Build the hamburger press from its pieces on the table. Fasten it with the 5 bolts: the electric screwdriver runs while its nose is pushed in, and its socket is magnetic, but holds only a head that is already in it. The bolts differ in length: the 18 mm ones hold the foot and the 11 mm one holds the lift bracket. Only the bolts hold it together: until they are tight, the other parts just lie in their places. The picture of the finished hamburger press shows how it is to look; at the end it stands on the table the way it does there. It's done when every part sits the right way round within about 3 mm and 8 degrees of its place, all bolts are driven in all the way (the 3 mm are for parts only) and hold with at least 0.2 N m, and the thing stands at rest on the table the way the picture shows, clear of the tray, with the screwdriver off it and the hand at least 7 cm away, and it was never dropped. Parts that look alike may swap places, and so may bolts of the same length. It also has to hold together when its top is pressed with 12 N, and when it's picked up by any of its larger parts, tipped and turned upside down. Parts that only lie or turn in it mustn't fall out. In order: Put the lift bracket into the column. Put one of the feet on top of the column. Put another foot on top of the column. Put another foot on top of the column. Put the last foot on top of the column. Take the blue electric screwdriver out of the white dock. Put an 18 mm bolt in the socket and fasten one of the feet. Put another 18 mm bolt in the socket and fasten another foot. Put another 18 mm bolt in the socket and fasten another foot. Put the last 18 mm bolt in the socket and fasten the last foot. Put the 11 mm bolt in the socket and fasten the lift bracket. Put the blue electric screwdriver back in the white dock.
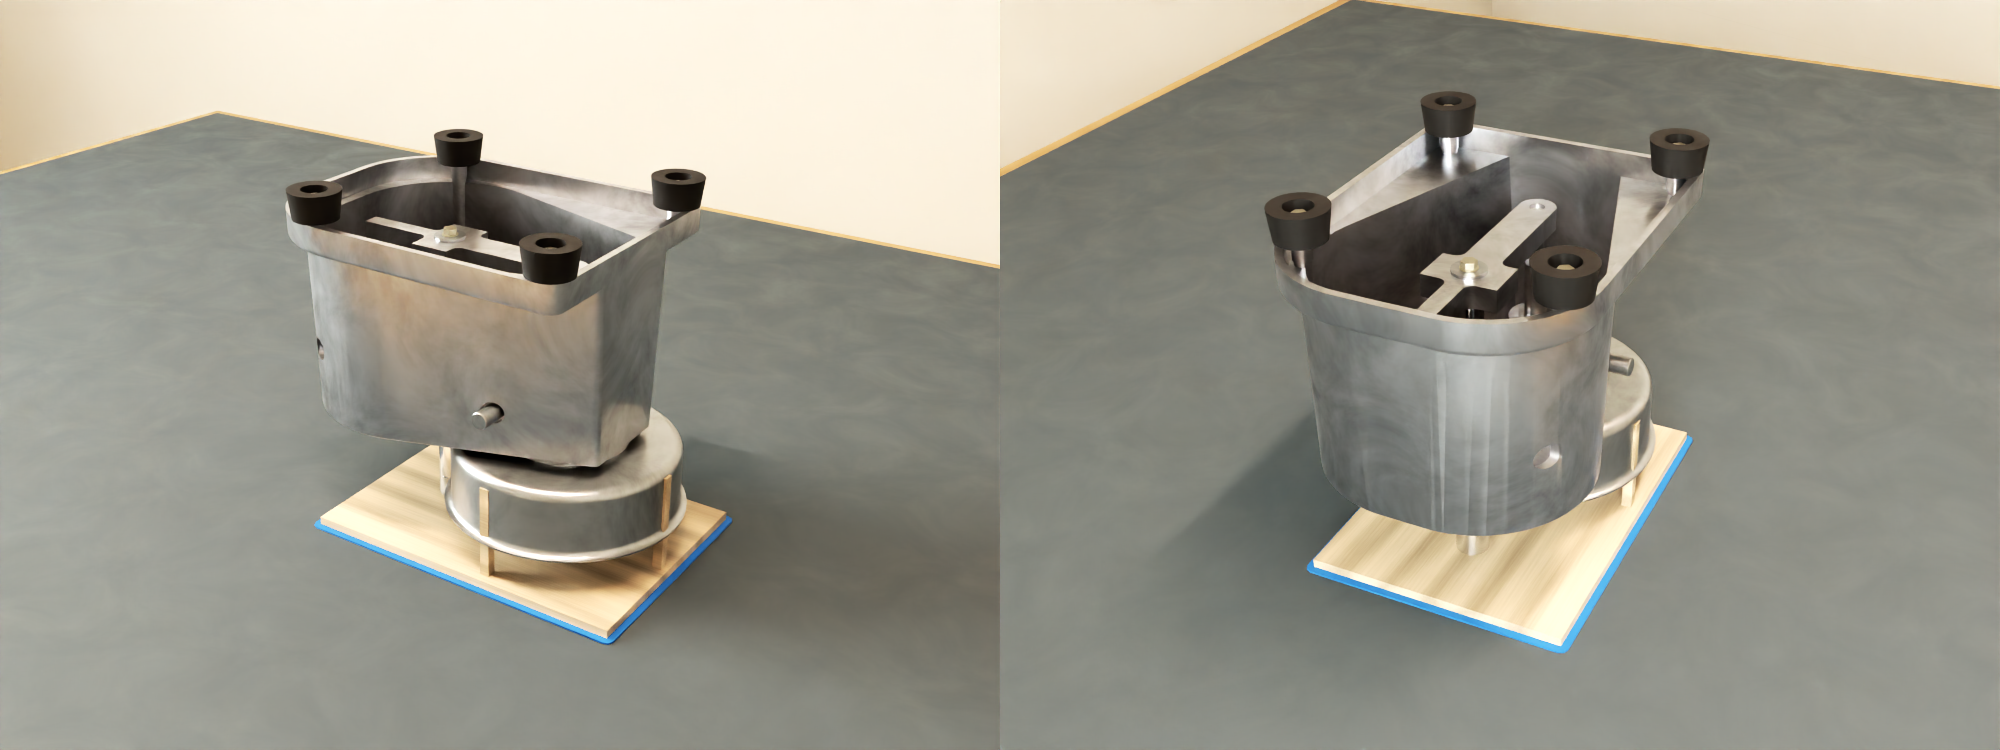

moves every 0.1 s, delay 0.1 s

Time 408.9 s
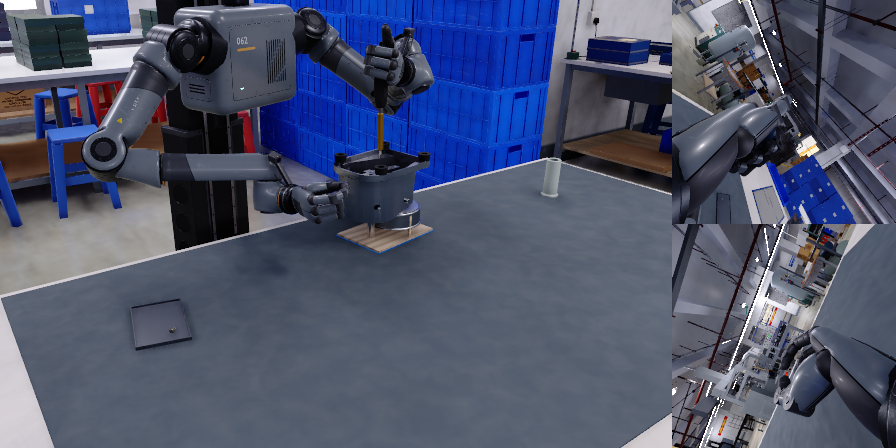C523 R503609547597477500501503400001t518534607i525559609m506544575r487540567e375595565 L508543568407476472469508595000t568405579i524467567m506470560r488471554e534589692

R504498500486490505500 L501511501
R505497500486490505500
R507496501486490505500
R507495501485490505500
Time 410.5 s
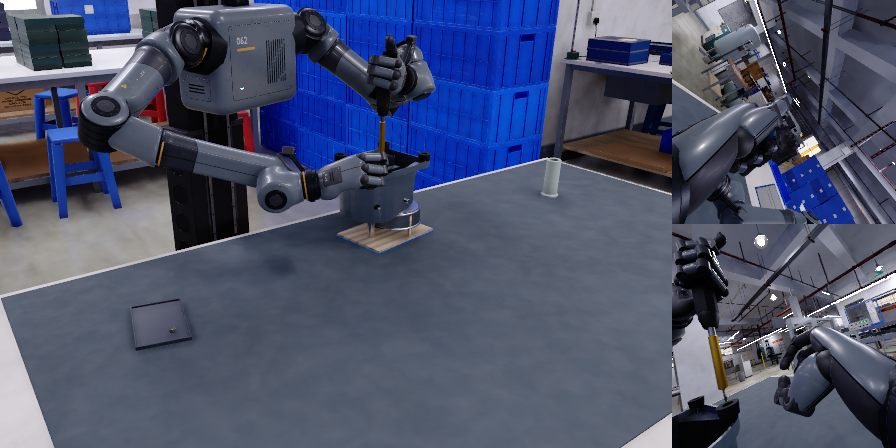C523 R519600553577532554561440449001t518534607i525559609m506544575r487540567e385573545 L508546568407476472469508595000t568405579i524467567m506470560r488471554e533590692

R513491505486490506500
R513491506486490506500
R513491506485490505500
R513491507485490505500
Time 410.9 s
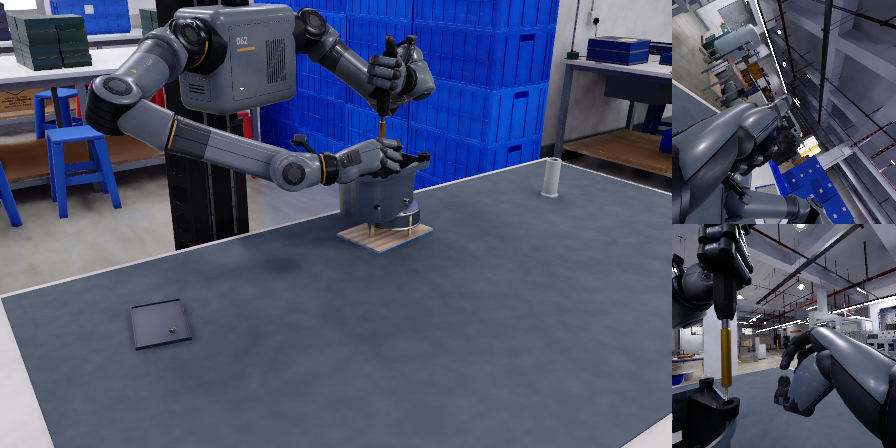C523 R525597555564553556574437476001t518534607i525559609m506544575r487540567e395561539 L508546568407476472469508595000t568405579i524467567m506470560r488471554e533590692

R513492507486490505500
R512492507486490505500
R512492507486490505500
R512492507485490505500
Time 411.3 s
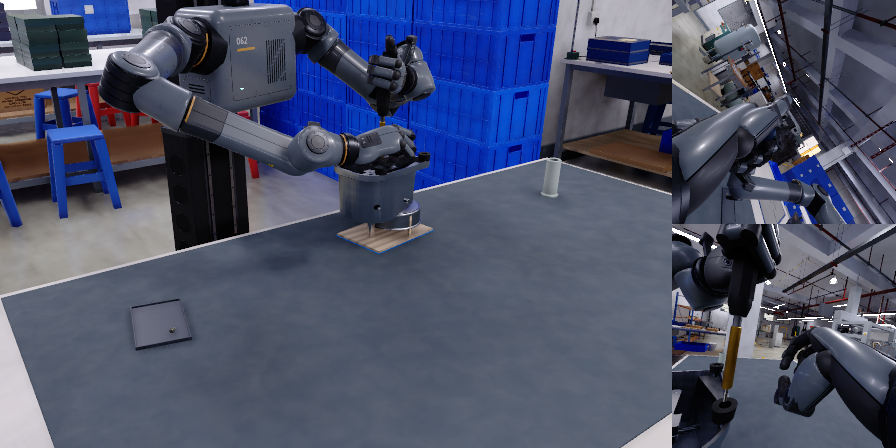C523 R530594558552567552580440498001t518534607i525559609m506544575r487540567e403552536 L508546568407476472469508595000t568405579i524467567m506470560r488471554e533590692

R512492507485489505500
R512492507486490506500
R513493508486490505500
R513493508487490505500
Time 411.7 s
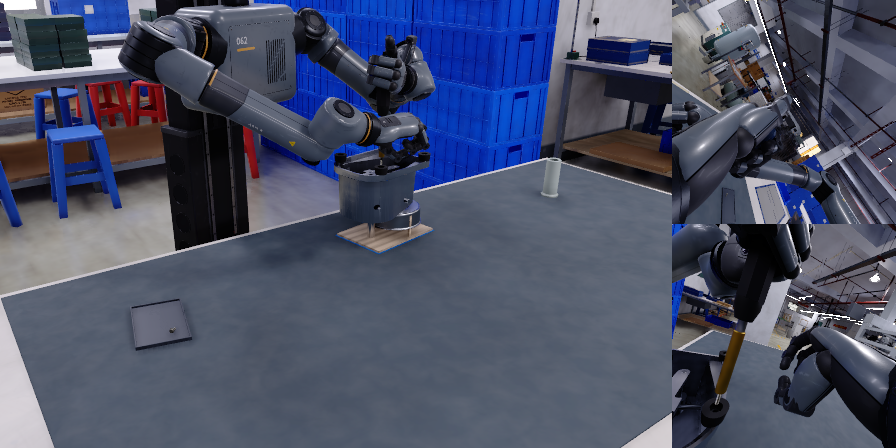C523 R536591561537583541582450526001t518534607i525559609m506544575r487540567e417537536 L508546568407476472469508595000t568405579i524467567m506470560r488471554e533590692

R512493508489492504500
R511493507492495503500
R508495505495497502500
hold
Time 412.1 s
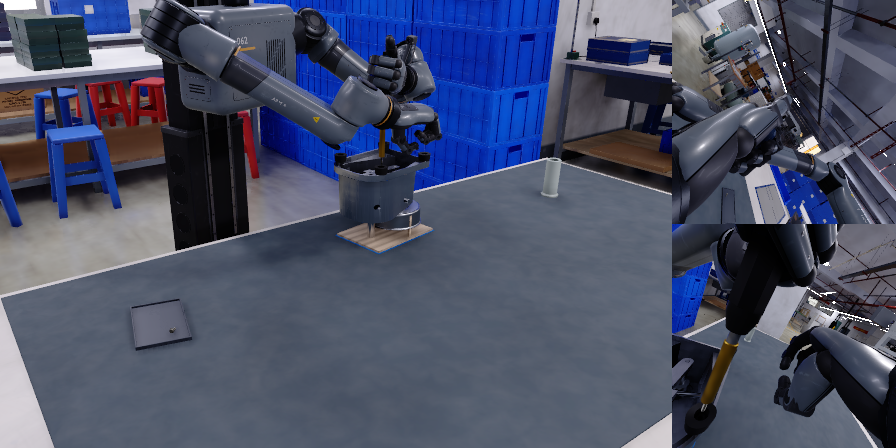C523 R541589564529590533582458540001t518534607i525559609m506544575r487540567e426529538 L508546569407476472469508595000t568405579i524467567m506470560r488471554e533590692

R500499500
hold
hold
hold
hold
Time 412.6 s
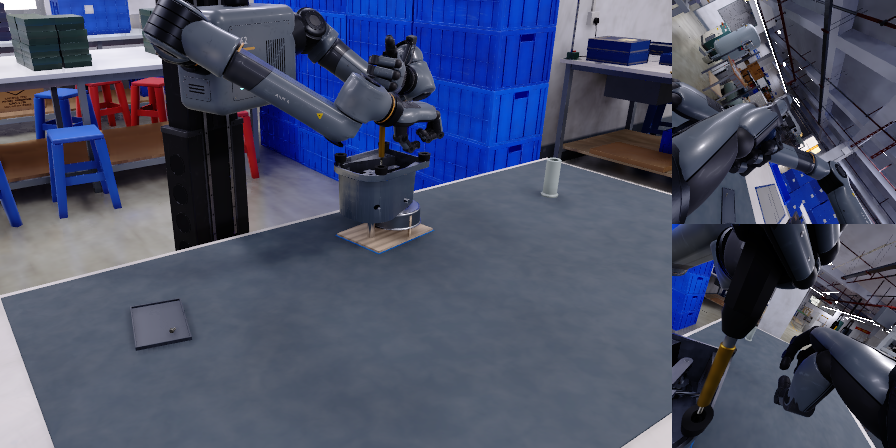C523 R541589564529590533582459540001t518534607i525559609m506544575r487540567e426529538 L508546568407476472469508595000t568405579i524467567m506470560r488471554e533590692

hold
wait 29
L499501500
L499503500
L500505500
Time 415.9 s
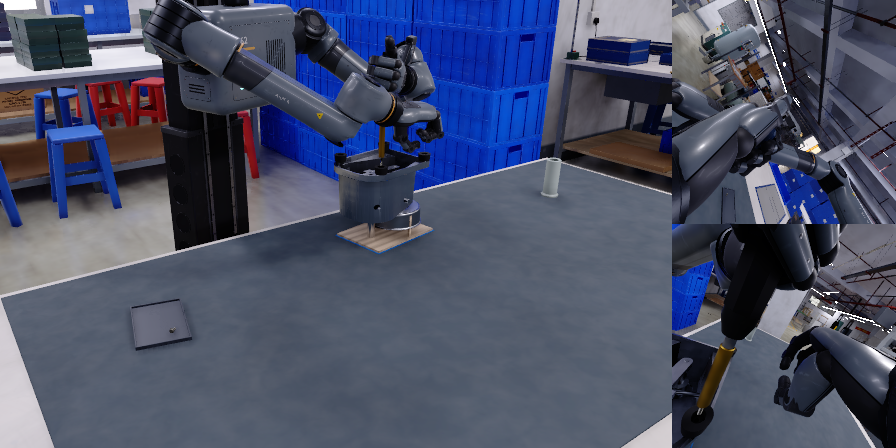C523 R541589564529590533582459540001t518534607i525559609m506544575r487540567e426529538 L508547568407476472469508595000t568405579i524467567m506470560r488471554e533591692

L500505500
L500505500
L500504500
L499502500
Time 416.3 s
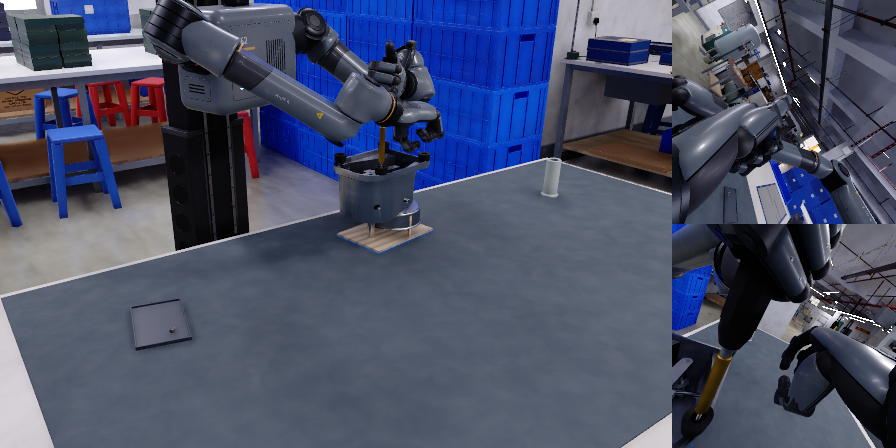C523 R541589564529590533582459540001t518534607i525559609m506544575r487540567e426529538 L508549568407476472469508595000t568405579i524467567m506470560r488471554e532592692

hold
L500502500501499500500
hold
L501502500
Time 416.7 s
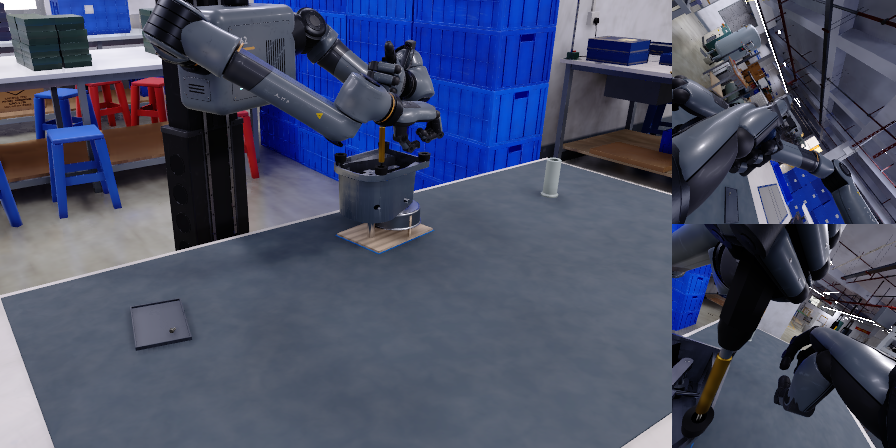C523 R541589564529590533582458540001t518534607i525559609m506544575r487540567e426529538 L508549568407477471469507595000t568405579i524467567m506470560r488471554e532592693

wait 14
L500501500
L500499500
L500497500
hold
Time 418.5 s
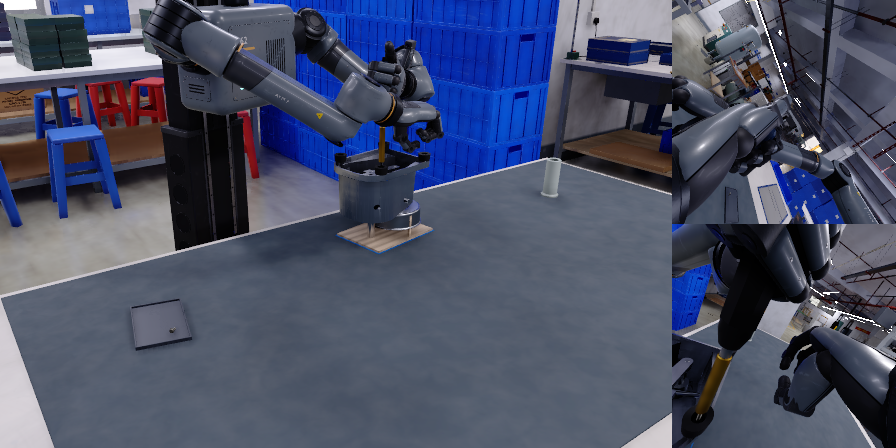C523 R541589564529590533582459540001t518534607i525559609m506544575r487540567e426529538 L508549568407476471469507595000t568405579i524467567m506470560r488471554e532592693

L500499500
L500502500
L499503500
hold
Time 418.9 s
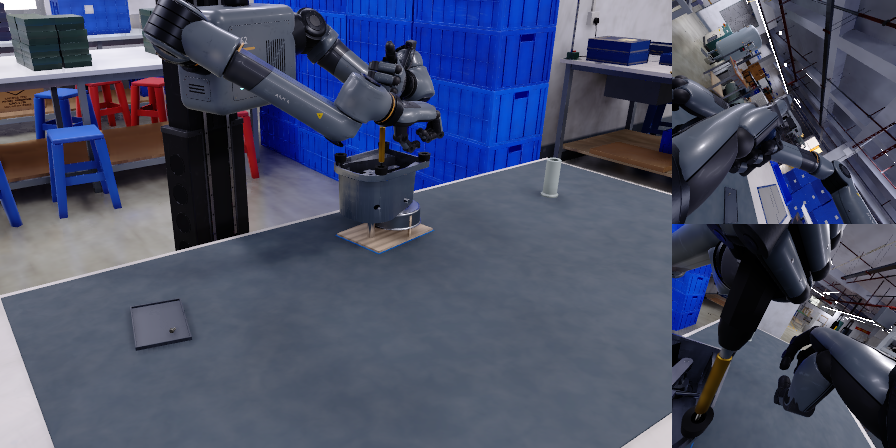C523 R541589564529590533582458540001t518534607i525559609m506544575r487540567e426529538 L508549568407476471469507595000t568405579i524467567m506470560r488471554e532592693

hold
hold
L501501500
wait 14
L500499500
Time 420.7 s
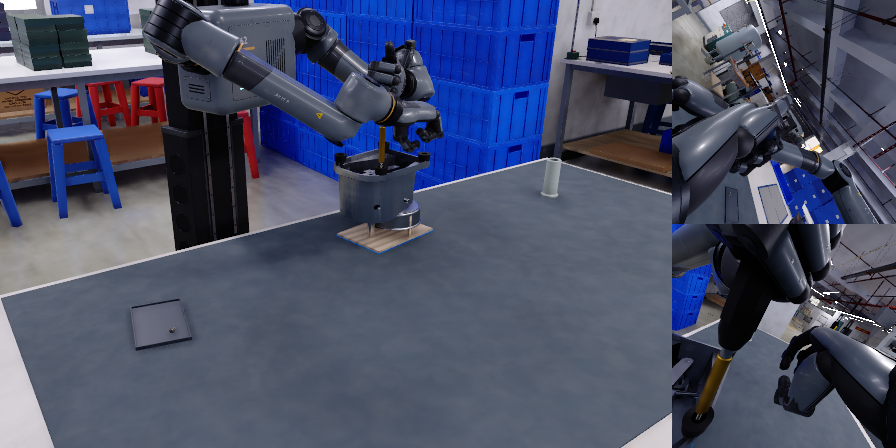C523 R541589564529590533582458540001t518534607i525559609m506544575r487540567e426529538 L508549568407476471469507595000t568405579i524467567m506470560r488471554e532591693

L500498500
hold
hold
L499501500
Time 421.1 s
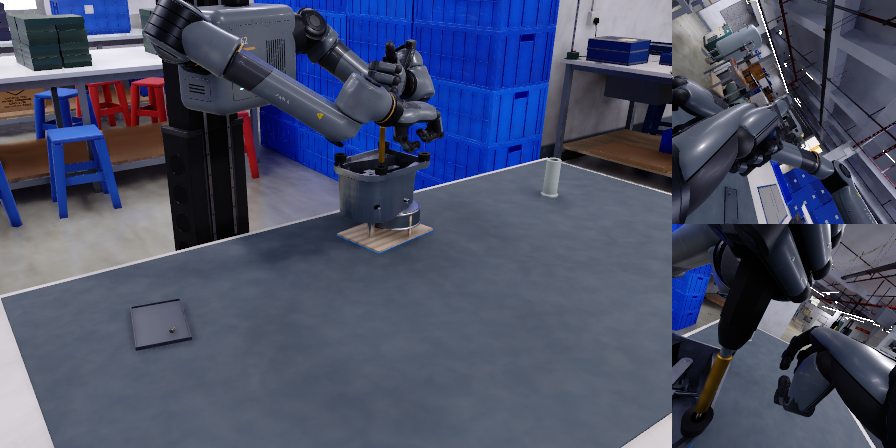C523 R541589564529590533582459540001t518534607i525559609m506544575r487540567e426529538 L508549568407476471469507595000t568405579i524467567m506470560r488471554e532591693

L499502500
hold
hold
hold
hold
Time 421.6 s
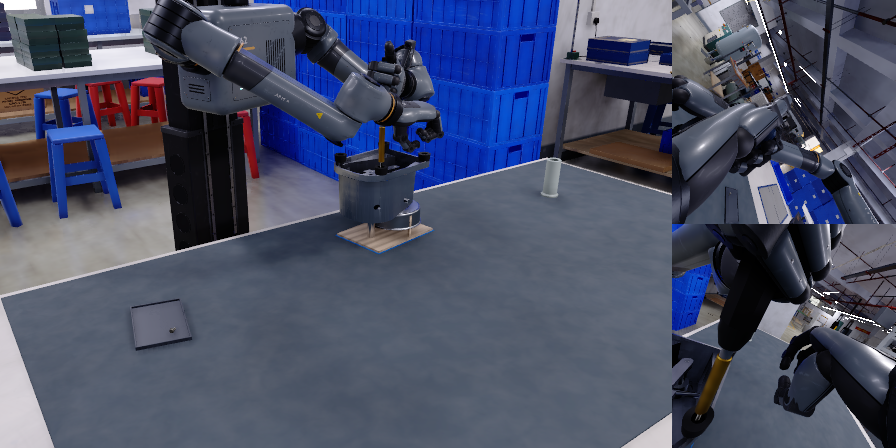C523 R541589564529590533582458540001t518534607i525559609m506544575r487540567e426529538 L508549568407477471469507595000t568405579i524467567m506470560r488471554e532592692

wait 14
L501500500
L501498500
hold
L500498500
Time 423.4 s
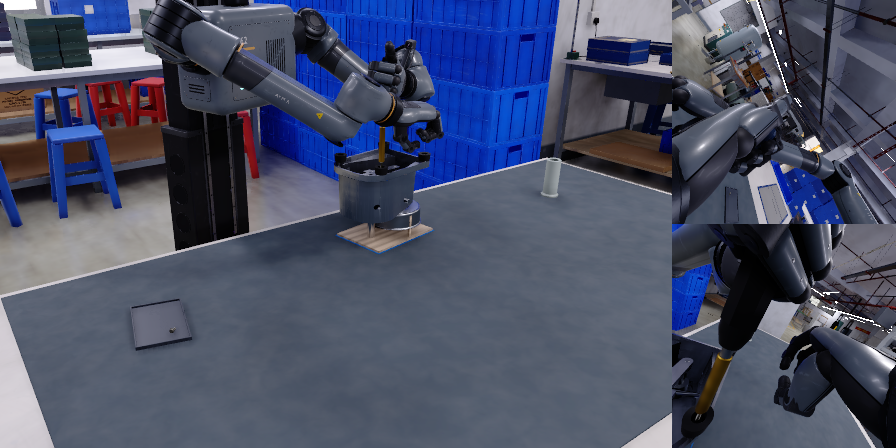C523 R541589564529590533582459540001t518534607i525559609m506544575r487540567e426529538 L508549568407476471469507595000t568405579i524467567m506470560r488471554e532591692

L499499500
L499501500
L499502500
hold
hold
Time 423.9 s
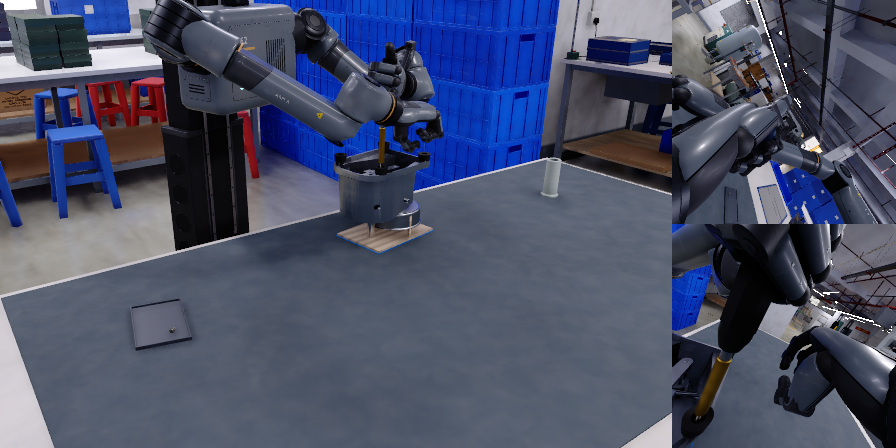C523 R541589564529590533582459540001t518534607i525559609m506544575r487540567e426529538 L508550568407476471469507595000t568405579i524467567m506470560r488471554e532592692

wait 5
L500500501
L499502501
L499503501
L499503501
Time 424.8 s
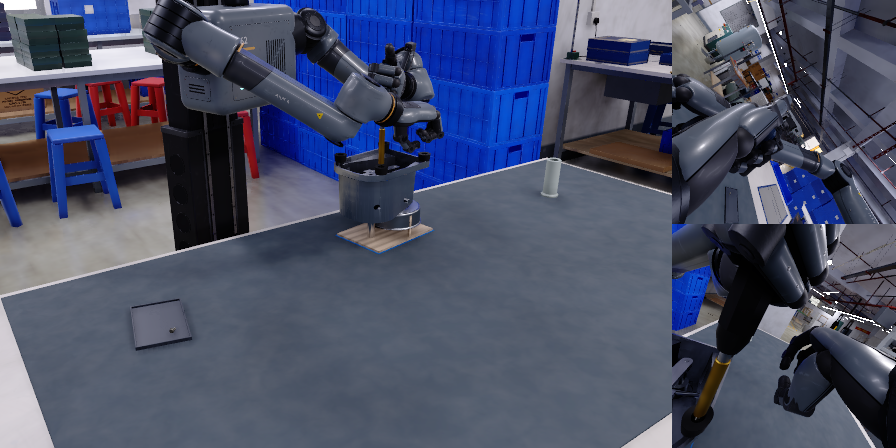C523 R541589564529590533582459540001t518534607i525559609m506544575r487540567e426529538 L508551568407476471469507595000t568405579i524467567m506470560r488471554e531592693

L499503501
L499503501
hold
L500501499
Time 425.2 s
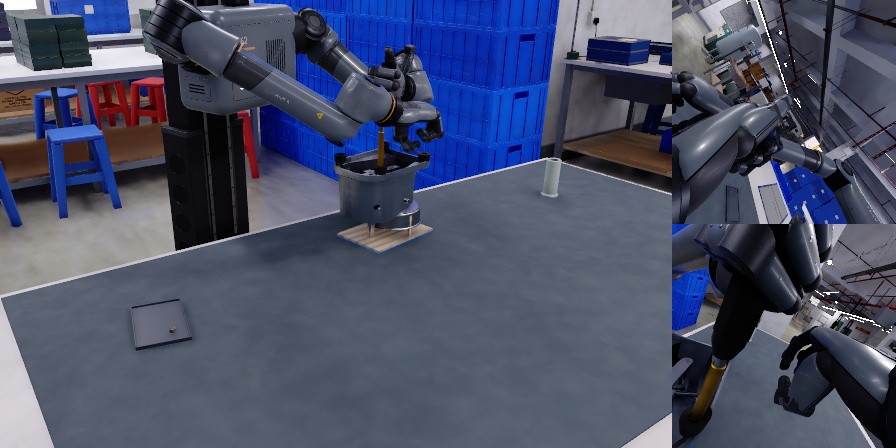C523 R541589564529590533582459540001t518534607i525559609m506544575r487540567e426529538 L508552568407476471469507595000t568405579i524467567m506470560r488471554e531593693

hold
L500501501
L500501503
L500500500
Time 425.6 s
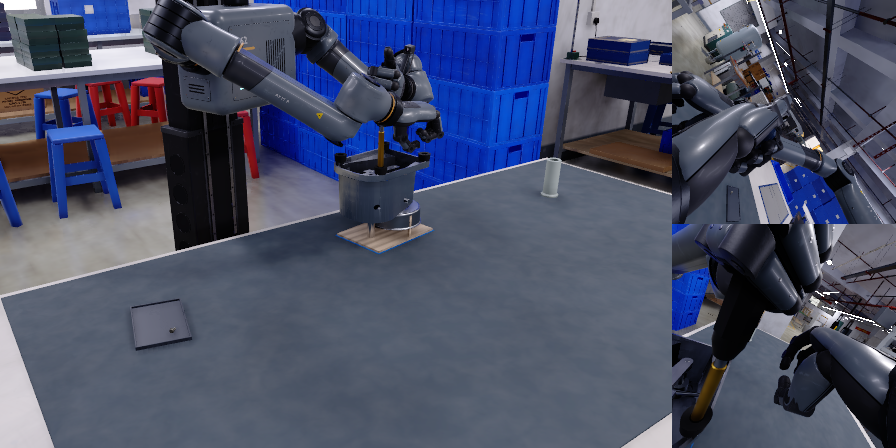C523 R541589564529590533582458540001t518534607i525559609m506544575r487540567e426529538 L508552568407476471469507595000t568405579i524467567m506470560r488471554e531593693

L501500497e501498497
L501500500
L500500503
L500500501
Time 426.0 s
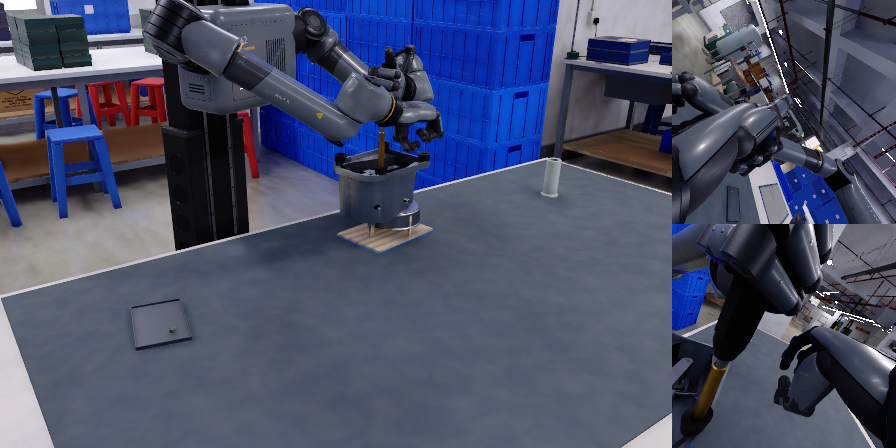C523 R541589563529590533582458540001t518534607i525559609m506544575r487540567e426529538 L508552568407476471469507595000t568405579i524467567m506470560r488471554e531593693

L500500498
L500500500
L500500503
L501500501
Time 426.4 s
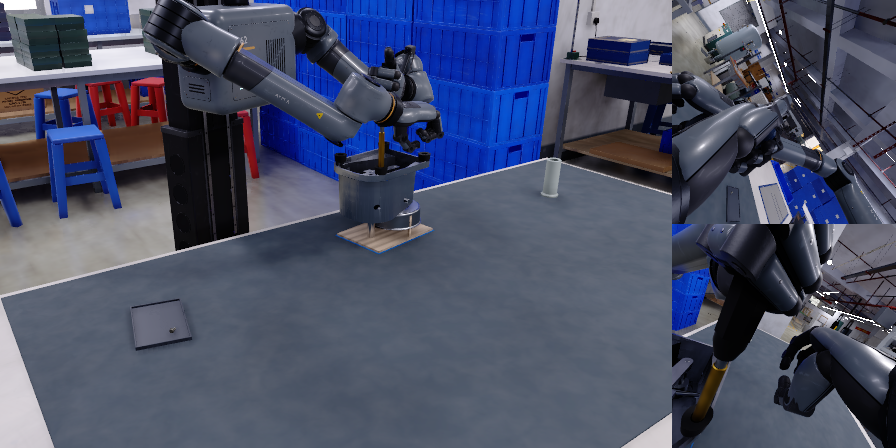C523 R541589564529590533582458540001t518534607i525559609m506544575r487540567e426529538 L508552568407476471469507595000t568405579i524467567m506470560r488471554e531593693

L501500498
L501500499
L501500501
L501500501
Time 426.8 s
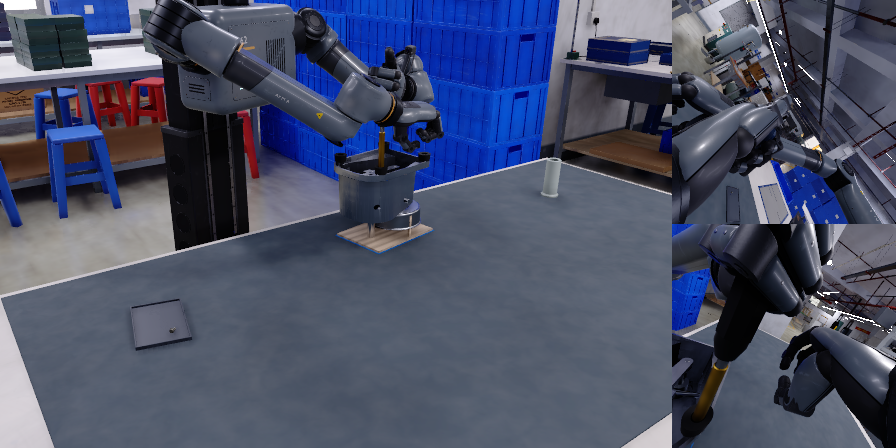C523 R541589564529590533582458540001t518534607i525559609m506544575r487540567e426529538 L508552568407476471469507595000t568405579i524467567m506470560r488471554e531593693

hold
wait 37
R493504496 L499501500
R483508490500498500500 L498502500
R471512482499494499500 L497503500
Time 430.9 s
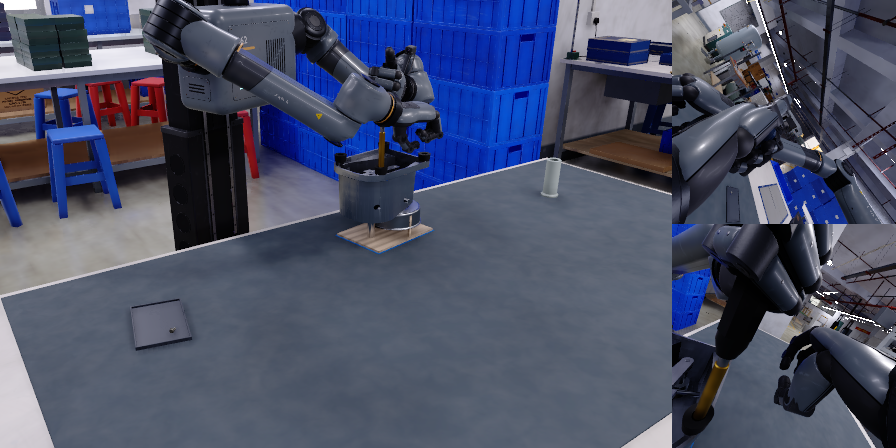C523 R540589563529590533582459540001t518534607i525559609m506544575r487540567e425529538 L508552568407476471469507595000t568405579i524467567m506470560r488471554e530593693

R463515477498490499500 L498504500
R460515475497486499500 L499504499
R460514475496483499500e490499499 L500504500
R460514475496482500500 L501504500
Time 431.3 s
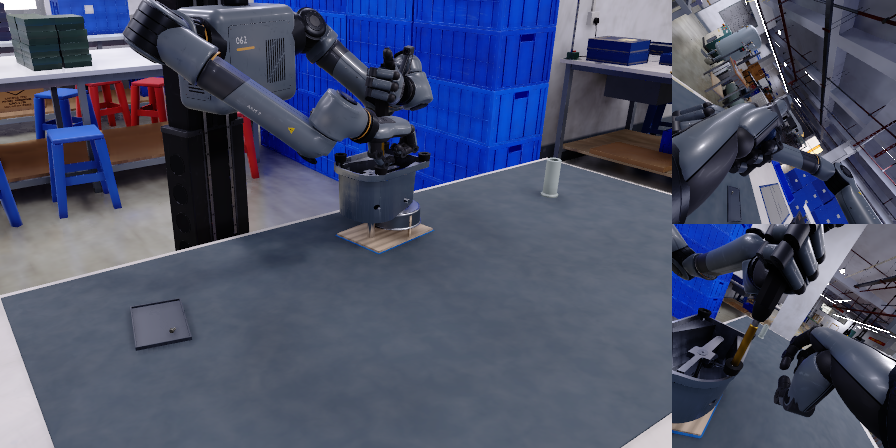C523 R522596553526590534573459555001t518534607i525559609m506544575r487540567e416531536 L507553568407477471469508595000t568405579i524467567m506470560r488471554e530593693

R460513475496482500500 L501504500
R458513475496482499500
R457513475496481499500
R457513474496481499500 L501504500
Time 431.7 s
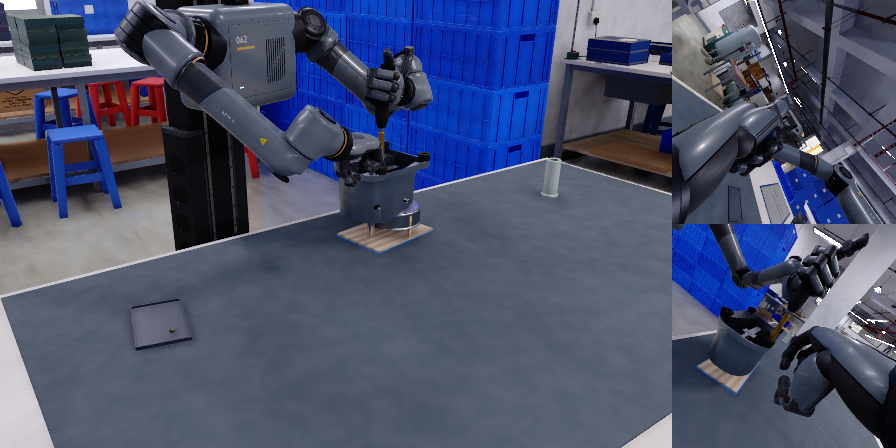C523 R503602542518592534554462575001t518534607i525559609m506544575r487540567e413532536 L507553568407477471469508595000t568405579i524467567m506470560r488471554e530593693

R457513474496481500500 L501504500
R457513474496482500500e502503500
R458514474496482499500
R459513474495481499500 L501504500
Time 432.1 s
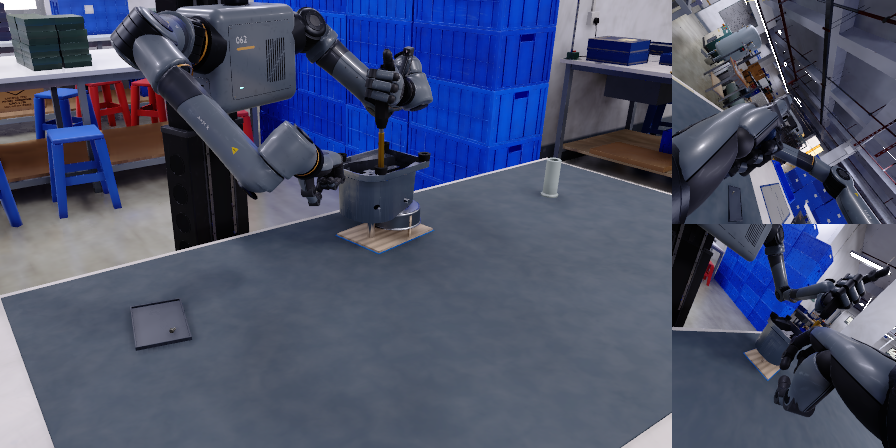C523 R486607532512594533534465587001t518534607i525559609m506544575r487540567e412534536 L507553568407477471469508595000t568405579i524467567m506470560r488471554e530593693

R458513474495481499500
R459514475495482499500
R460515475495482499500
R461516475495481499500 L501504499
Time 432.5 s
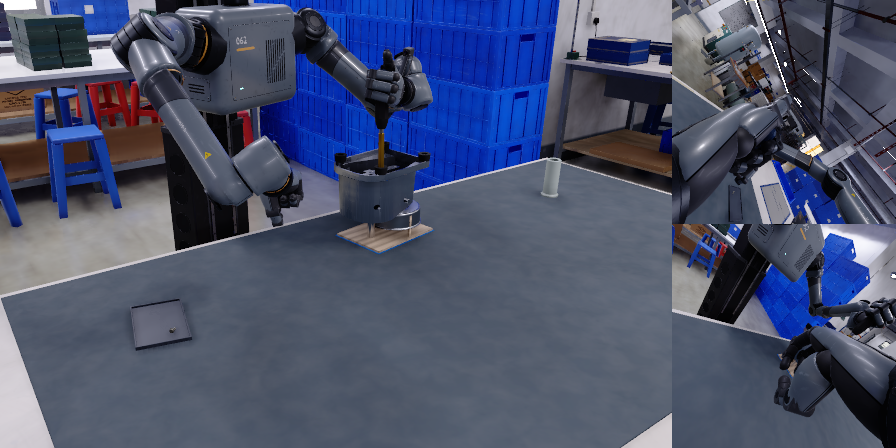C523 R468612520507596528508471595001t518534607i525559609m506544575r487540567e412537536 L507553568407477471469508595000t568405579i524467567m506470560r488471554e530594693

R463516475495481499500
R464517476495482499500
R465517477494482499500
R467517478494482499500 L500504500
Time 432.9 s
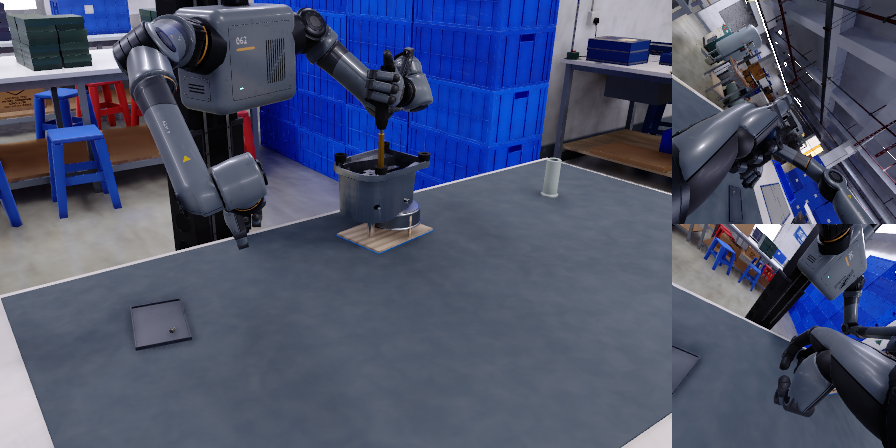C523 R449620508502598522477479595001t518534607i525559609m506544575r487540567e412541535 L507554568407477471469508595000t568405579i524467567m506470560r488471554e530594693

R470517479494482499500
R472518481494482499500 L501504500
R474519482494482499500
R477519484494482498500
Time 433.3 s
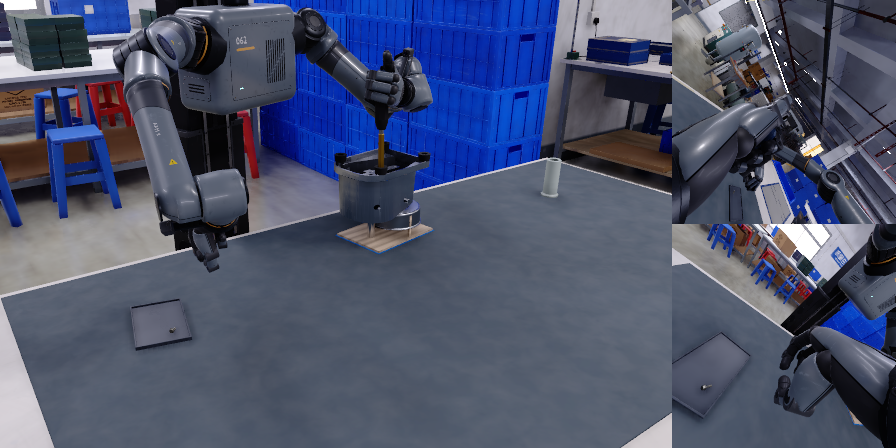C523 R435628499500599514452488587001t518534607i525559609m506544575r487540567e411543535 L507554568407477471469508595000t568405579i524467567m506470560r488471554e530594693

R481519486494482498500e494503500 L501504500
R484520488494482499500 Le498502501
R486521489494482499500e495502500
R489525492495485498500 L500504500e496500501
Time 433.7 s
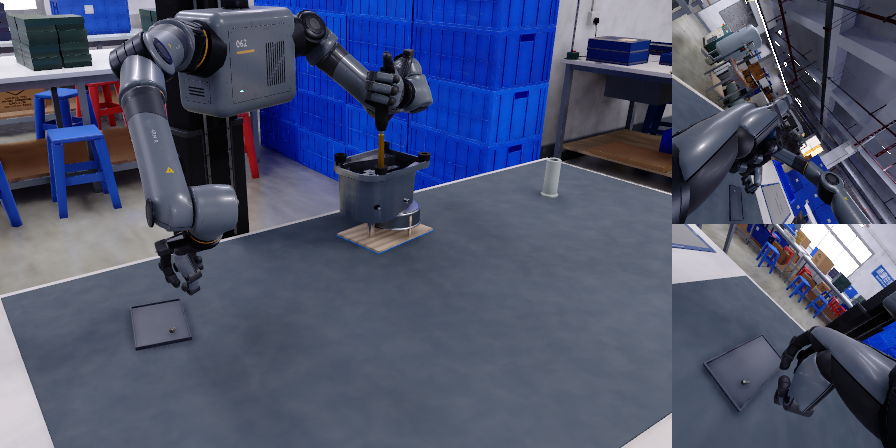C523 R427637493500600505430496571001t518534607i525559609m506544575r487540567e410544535 L507554568407477471469508595000t568405579i524467567m506470560r488471554e530594693

R490530495496489499500
R495526496497494500500
R499522499499498500500 L501505500
R501512499
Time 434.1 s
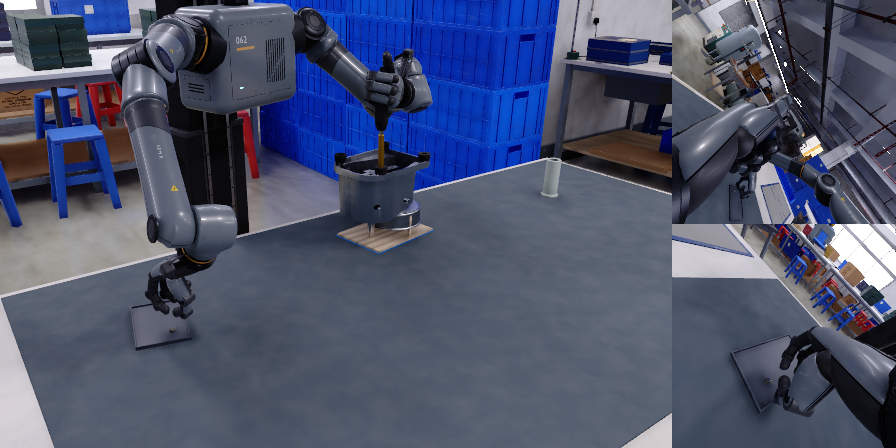C523 R423649491501600501421500561001t518534607i525559609m506544575r487540567e411550536 L507554568407477471469508595000t568405579i524467567m506470560r488471554e530594693

R501504500
R501500500
hold
hold
